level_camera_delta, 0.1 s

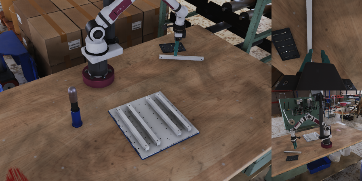R 255 899 1393, -1 100 -1, -10 -1 -100, 30. Camera 968, 2 65 76, 100 -3 0

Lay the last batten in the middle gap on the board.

R515516535501495500500
